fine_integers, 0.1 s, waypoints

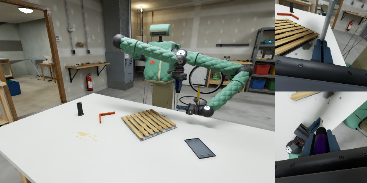R 528 335 247, -1 1 -100, -56 -83 0, 29. L 526 347 93, -2 -100 -6, -100 2 0, 3. Base. Camera 1536 539 539, -83 -46 -31, -48 88 0
52810,33490,24747,-30006,9177,206,2941,52554,34695,9297,12367,-12656,11638,282,0,0,0

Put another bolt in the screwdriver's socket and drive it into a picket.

52775,33476,24484,-30029,9224,197,1941,52622,34677,9394,12332,-12633,11646,843,-29,-69,-1
